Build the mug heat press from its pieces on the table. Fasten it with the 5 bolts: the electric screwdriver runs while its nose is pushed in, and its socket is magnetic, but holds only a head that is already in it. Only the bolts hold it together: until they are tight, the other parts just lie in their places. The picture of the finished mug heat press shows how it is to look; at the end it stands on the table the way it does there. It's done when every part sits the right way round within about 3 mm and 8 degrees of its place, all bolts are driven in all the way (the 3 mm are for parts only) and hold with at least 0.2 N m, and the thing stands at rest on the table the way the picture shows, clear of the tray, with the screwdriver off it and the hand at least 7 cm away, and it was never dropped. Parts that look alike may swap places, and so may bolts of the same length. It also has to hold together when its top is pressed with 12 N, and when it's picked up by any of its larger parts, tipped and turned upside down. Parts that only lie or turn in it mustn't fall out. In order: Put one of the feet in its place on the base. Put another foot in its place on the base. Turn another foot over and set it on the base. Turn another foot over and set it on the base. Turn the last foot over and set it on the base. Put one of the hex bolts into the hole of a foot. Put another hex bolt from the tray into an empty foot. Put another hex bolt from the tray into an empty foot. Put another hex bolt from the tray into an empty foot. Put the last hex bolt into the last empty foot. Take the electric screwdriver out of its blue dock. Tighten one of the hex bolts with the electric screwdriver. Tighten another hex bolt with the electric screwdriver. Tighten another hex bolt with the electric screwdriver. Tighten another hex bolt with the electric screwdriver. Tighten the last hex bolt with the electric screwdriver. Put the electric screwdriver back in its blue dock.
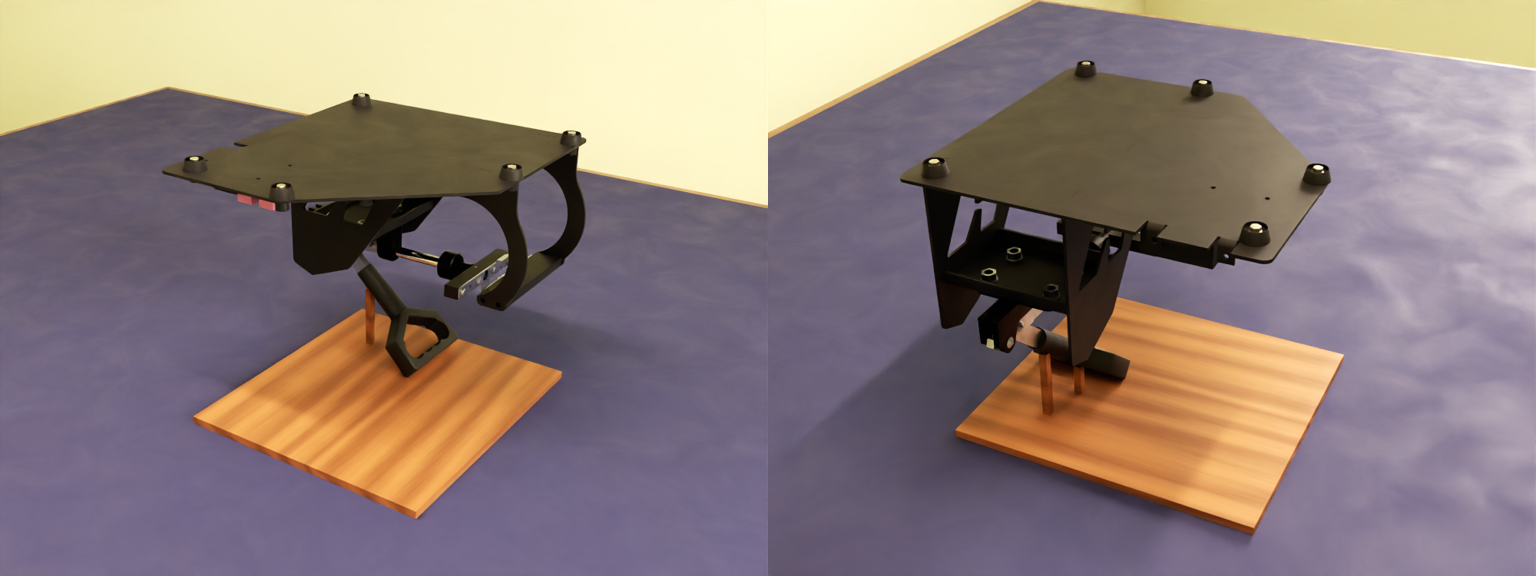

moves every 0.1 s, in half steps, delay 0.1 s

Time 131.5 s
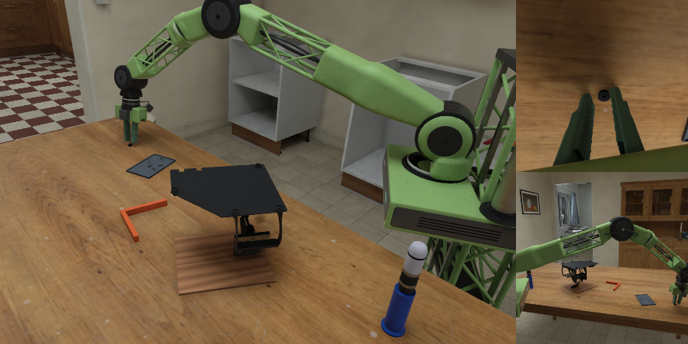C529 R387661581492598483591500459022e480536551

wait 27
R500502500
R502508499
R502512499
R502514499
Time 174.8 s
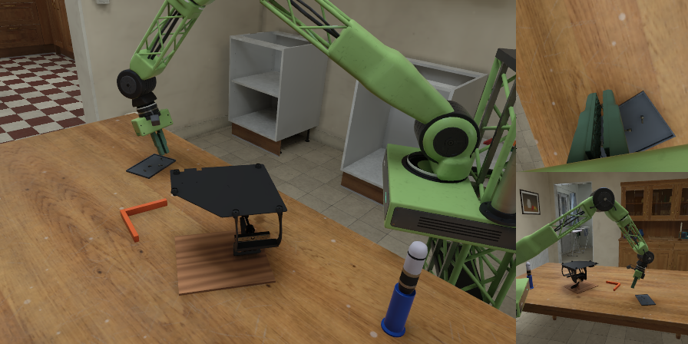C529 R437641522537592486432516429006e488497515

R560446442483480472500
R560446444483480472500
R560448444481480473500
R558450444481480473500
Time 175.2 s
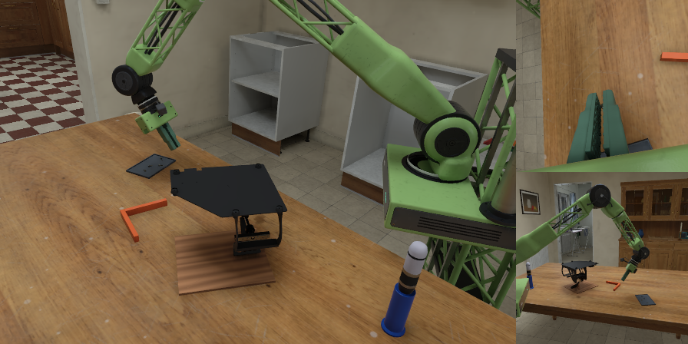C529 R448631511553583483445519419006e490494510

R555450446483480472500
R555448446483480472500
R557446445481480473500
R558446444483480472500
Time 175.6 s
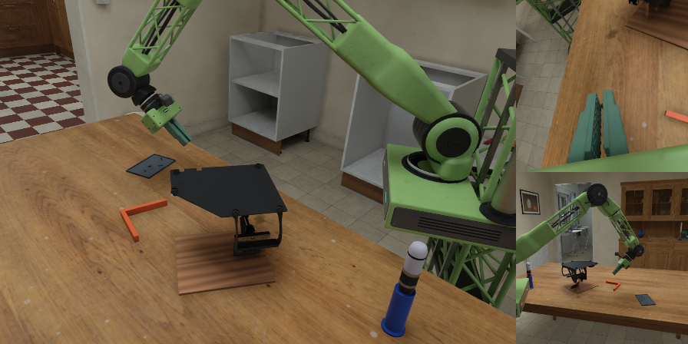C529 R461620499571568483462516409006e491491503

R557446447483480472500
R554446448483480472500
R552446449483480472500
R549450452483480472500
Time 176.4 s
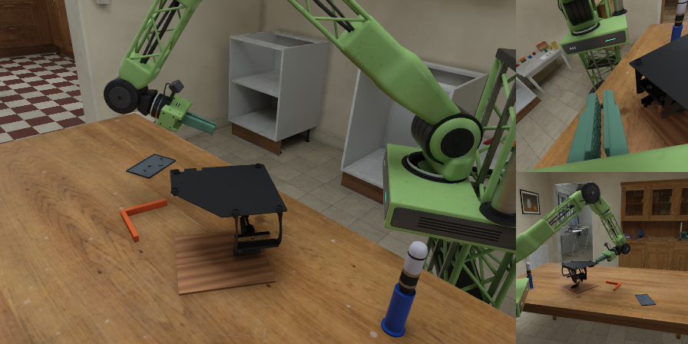C529 R483596478595531496495500400006e493486482

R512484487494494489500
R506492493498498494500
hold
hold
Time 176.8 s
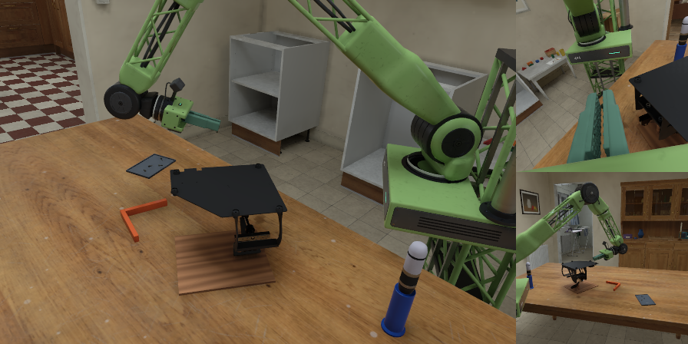C529 R485594476596527498498497400006e493486480

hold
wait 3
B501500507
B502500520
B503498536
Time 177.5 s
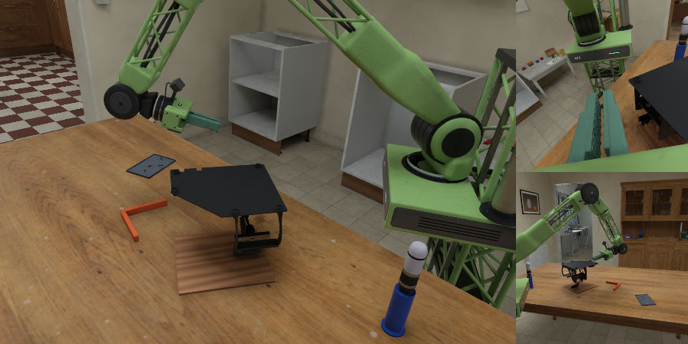C529 R485594475596527498499497400006e493486479

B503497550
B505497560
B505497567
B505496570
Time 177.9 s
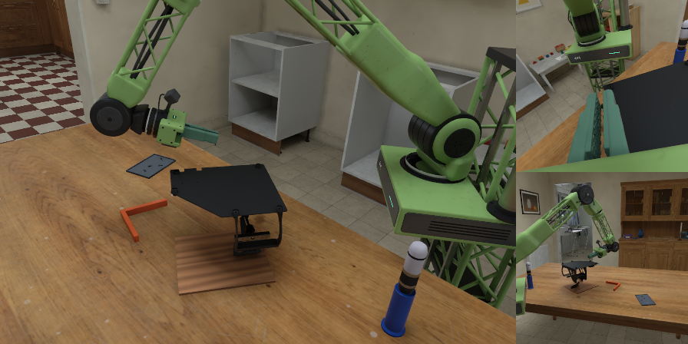C529 R486594454596527512513497401006e493486459

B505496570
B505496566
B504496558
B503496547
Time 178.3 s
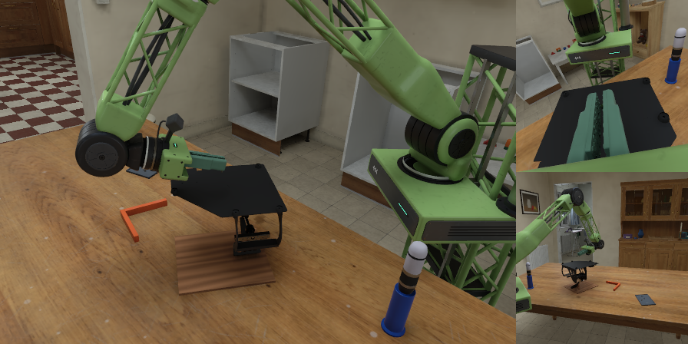C529 R494594421590527534536497407006e501486425

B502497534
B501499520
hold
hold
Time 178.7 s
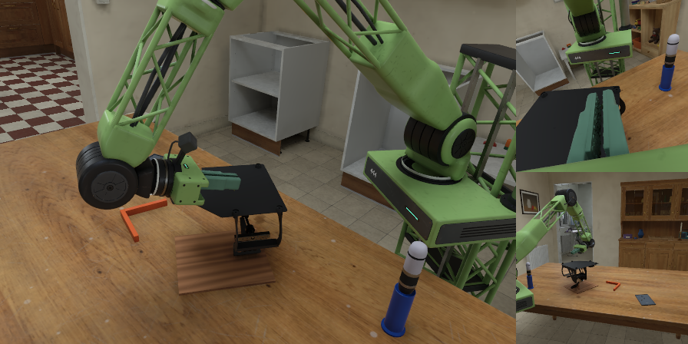C529 R500594409587527542544497410006e505486416

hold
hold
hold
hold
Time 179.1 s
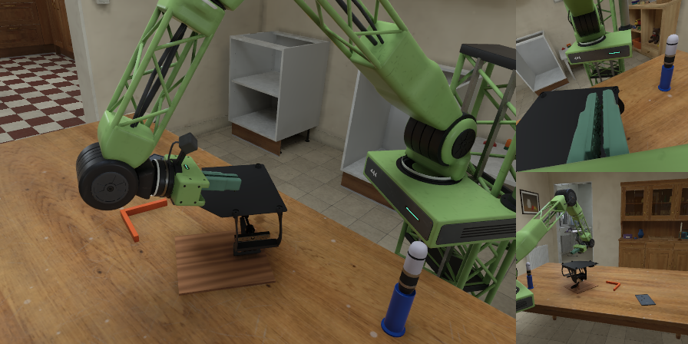C529 R500594409587527542544497410006e505486417

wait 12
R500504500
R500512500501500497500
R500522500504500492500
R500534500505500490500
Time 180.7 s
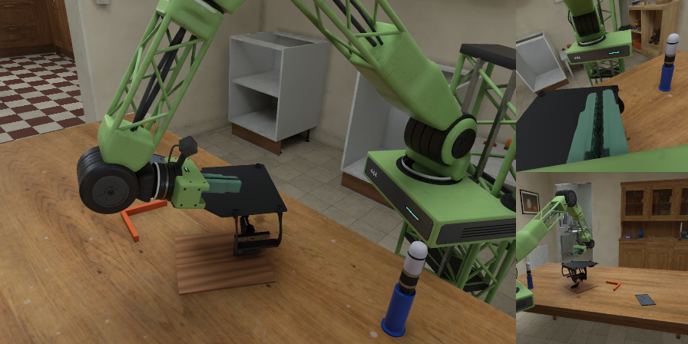C529 R500597409588524542544497410006e503489415

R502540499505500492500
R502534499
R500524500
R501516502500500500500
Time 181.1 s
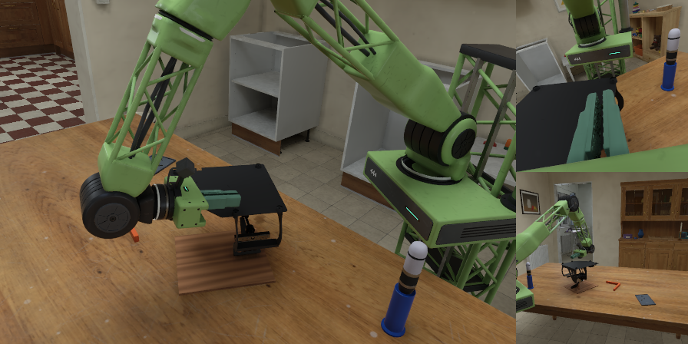C529 R500603409588519542544498410006e499495413

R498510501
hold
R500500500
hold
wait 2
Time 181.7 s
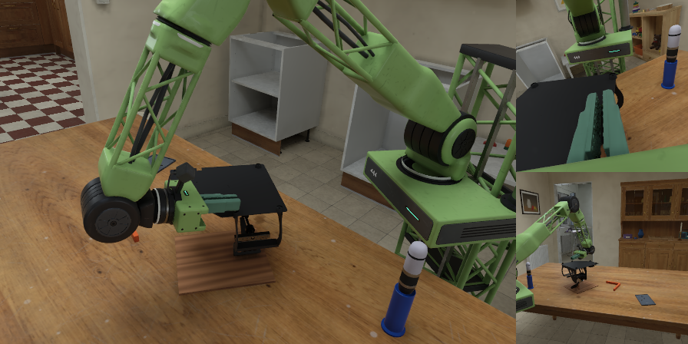C529 R500605409588519542544498410006e498497413

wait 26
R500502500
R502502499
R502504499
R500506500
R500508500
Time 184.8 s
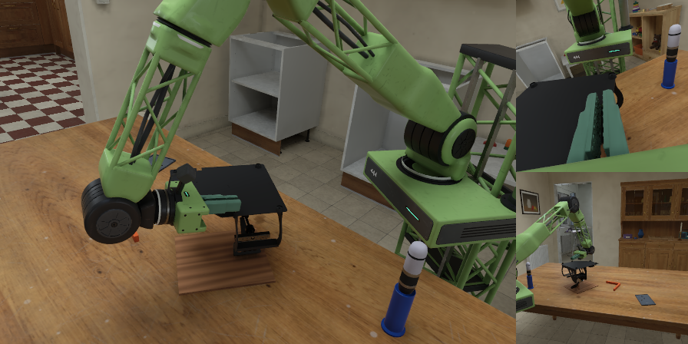C529 R500606409588519542544498410006e498497412

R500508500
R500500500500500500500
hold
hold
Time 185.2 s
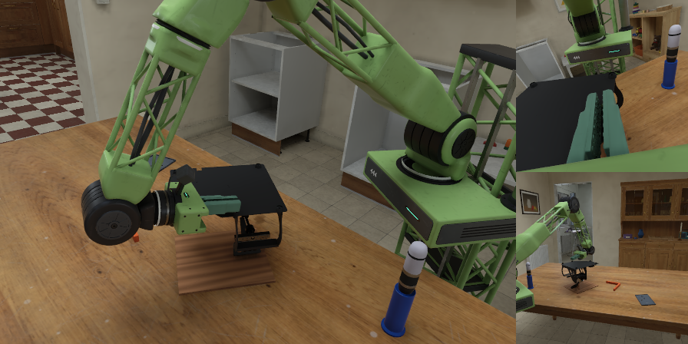C529 R500606409589519542544498410006e498498412

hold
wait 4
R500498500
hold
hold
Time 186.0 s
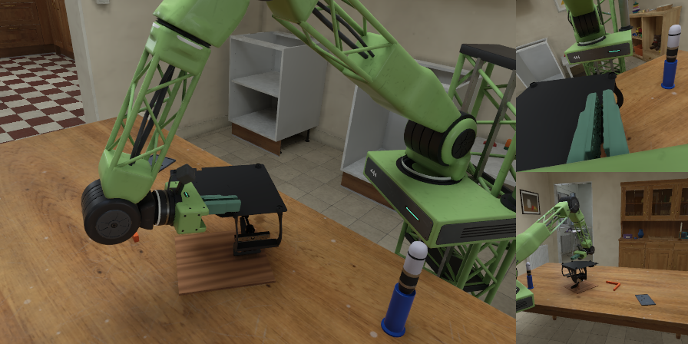C529 R500605409589519542544498410006e498498412

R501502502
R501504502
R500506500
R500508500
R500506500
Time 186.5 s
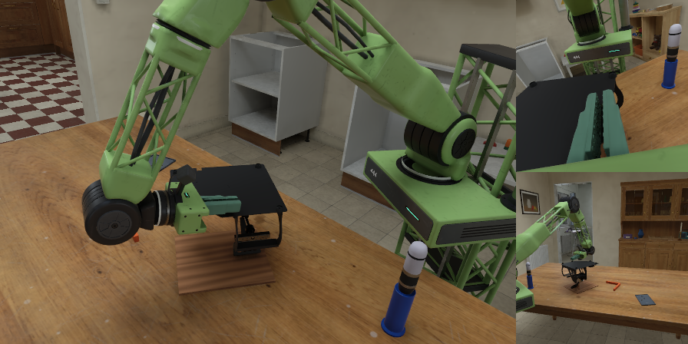C529 R500606410589519542544498410006e498498412

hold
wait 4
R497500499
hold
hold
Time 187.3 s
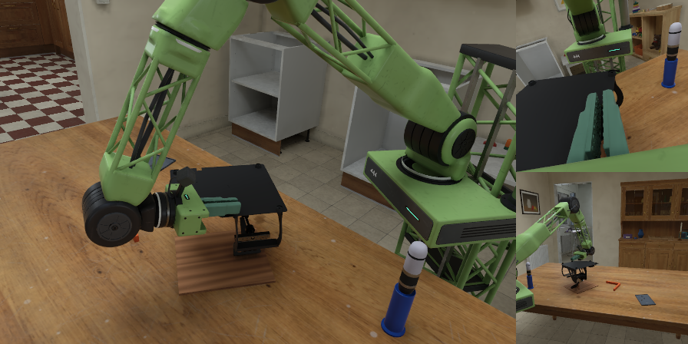C529 R500607409589519542544498410006e497499412

hold
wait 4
R500500500500500500516
hold
hold
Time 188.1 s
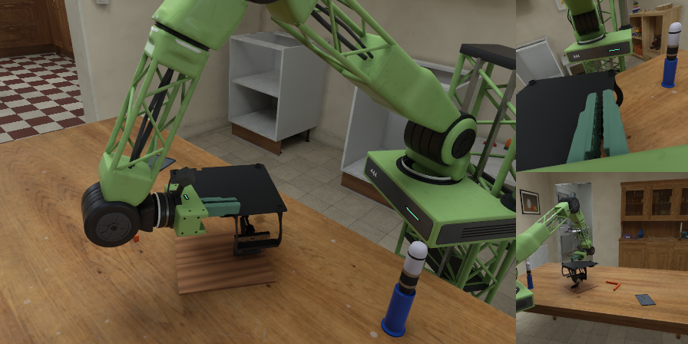C529 R500607409589519542544498410015e497499412

hold
hold
hold
hold
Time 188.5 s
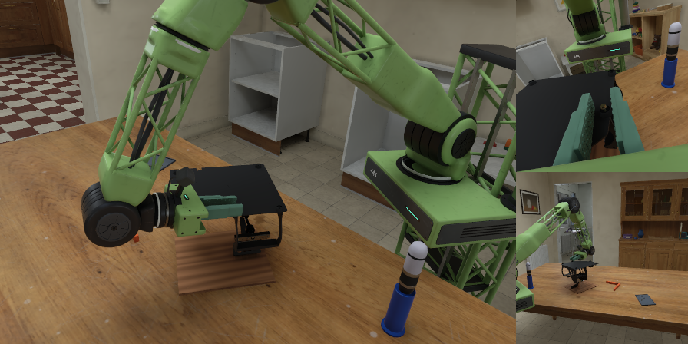C529 R500607409589519542544498410022e497499412

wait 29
R500502500
R500506500
R500508500
hold
R500502500
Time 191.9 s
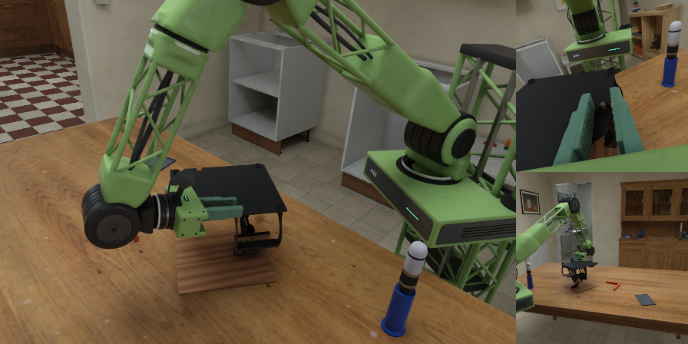C529 R500608409589519542544498410022e497499412

R500500500500500500488
hold
hold
hold
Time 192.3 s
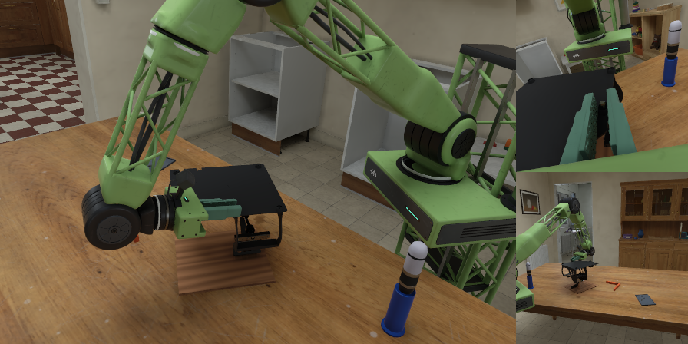C529 R500608409589519542544498410014e497500412

hold
R500500500500500500496
R501498502500500500504
hold
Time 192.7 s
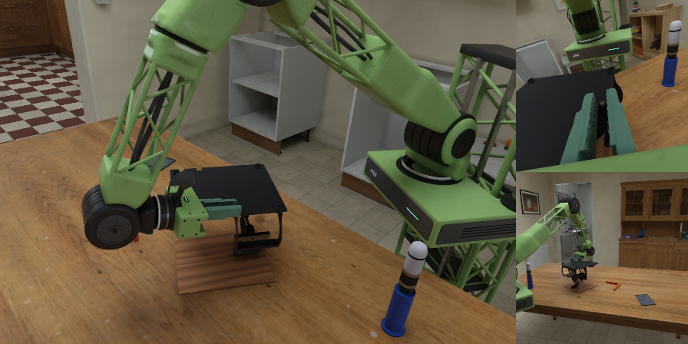C529 R500608409589519542544498410014e497500412

hold
hold
hold
R499500498
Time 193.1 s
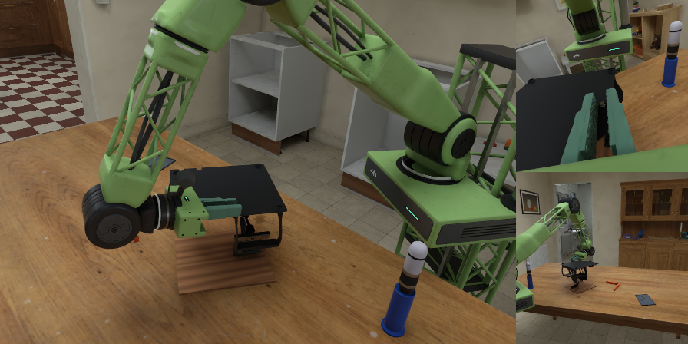C529 R500608410589519542544498410014e497499412

hold
hold
R500502500500500500514
R500502500500500500509
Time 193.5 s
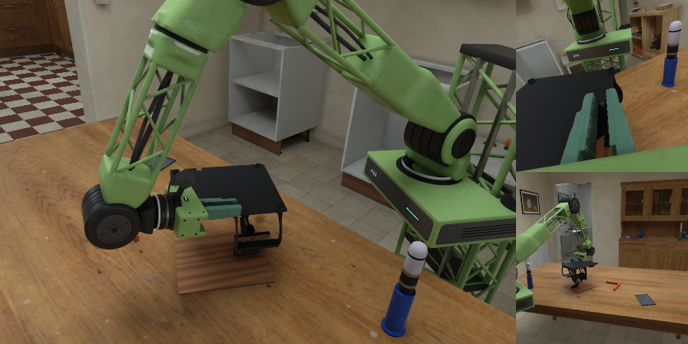C529 R500608409589519542544498410014e497499412

hold
hold
hold
hold
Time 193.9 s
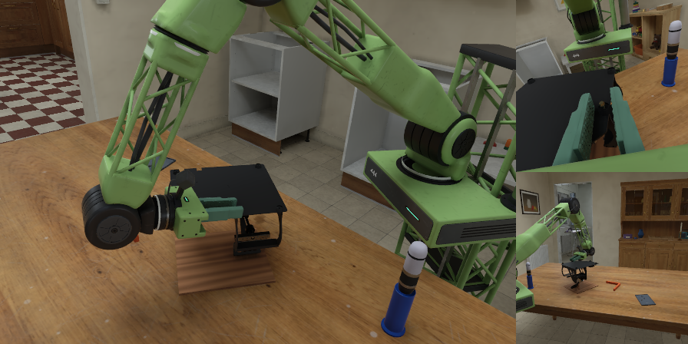C529 R500608409589519542544498410023e497500412

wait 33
R500500500500500500488
hold
hold
R500500500500500500495
hold
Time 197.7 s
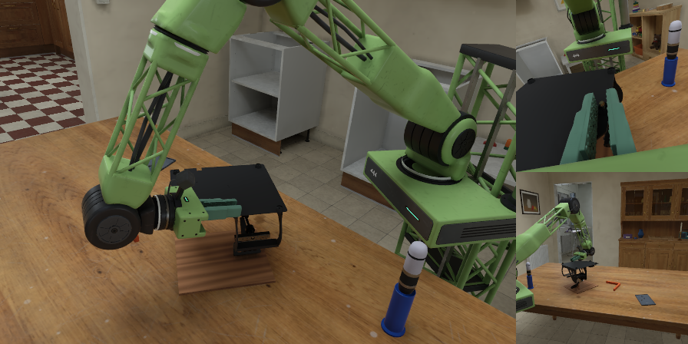C529 R500608409589519542544498410014e497500412

R500498500
R501498502
hold
R499500503
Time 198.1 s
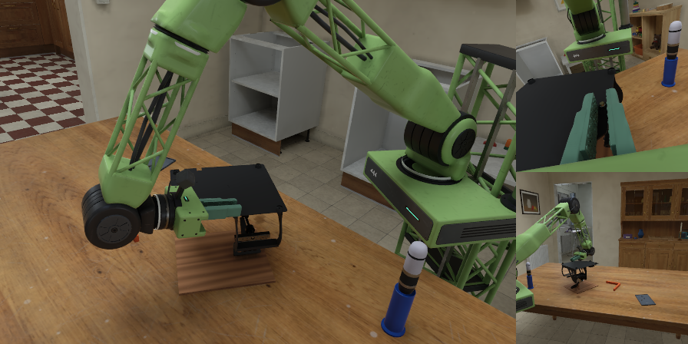C529 R500608410589519542544498410013e497499412

hold
hold
hold
R501500497
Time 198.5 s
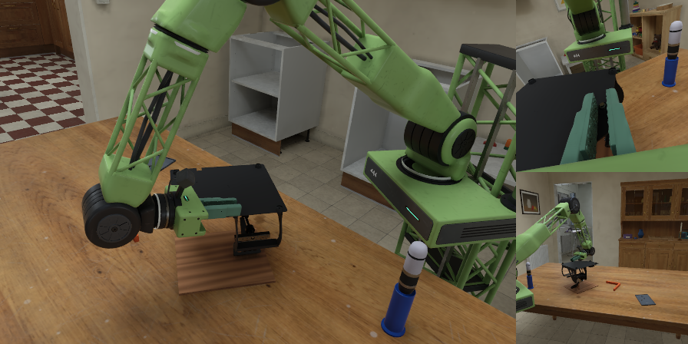C529 R500608410589519542544498410013e497499412

hold
R500502500500500500515
R500502500500500500509
hold
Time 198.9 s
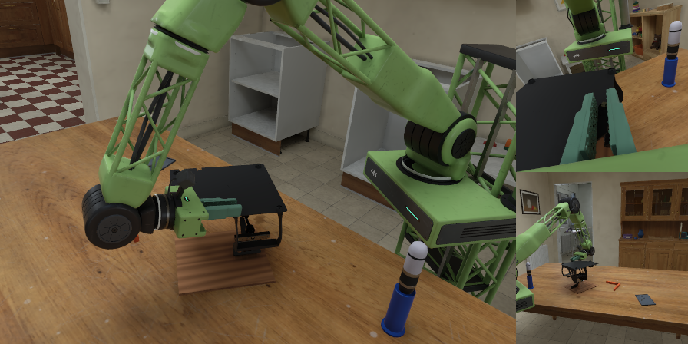C529 R500608410589519543544498410019e497499412

hold
hold
hold
hold
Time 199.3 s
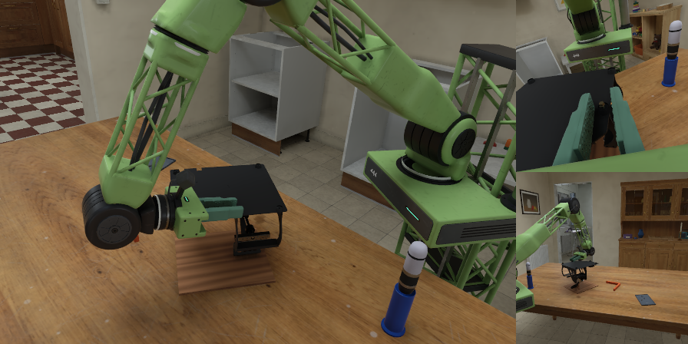C529 R500608409589519543544498410022e497499412

hold
hold
hold
hold
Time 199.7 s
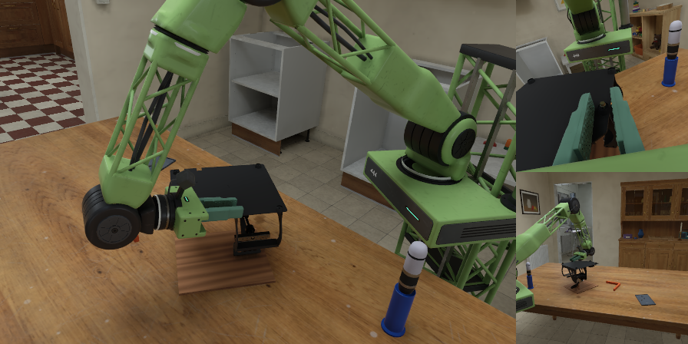C529 R500608409589519543544498410022e497499412

hold
hold
hold
hold
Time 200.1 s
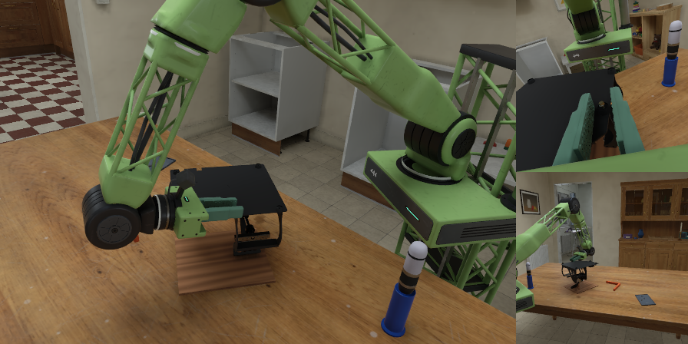C529 R500608409589519543544498410022e497499412

hold
hold
hold
hold
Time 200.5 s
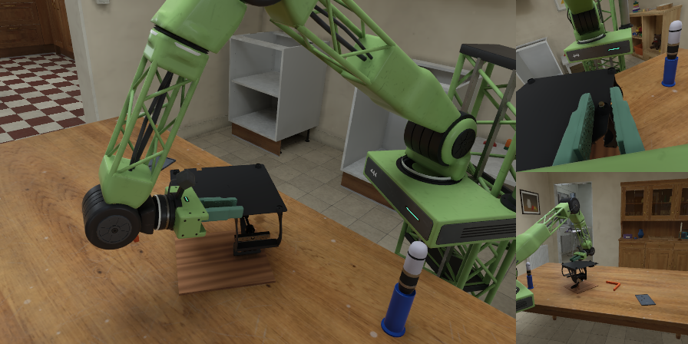C529 R500608409589519543544498410022e497499412

hold
hold
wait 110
R500498500
R500488500
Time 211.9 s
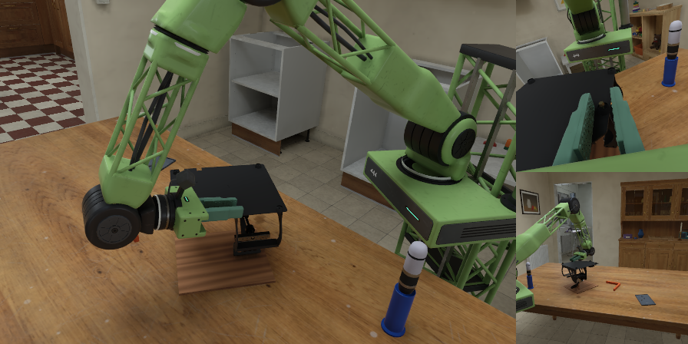C529 R500608409589519543544498410022e497499412

R499476503499502503500
R496464506497504510500
R490460512495508515500
R484468521495512521500
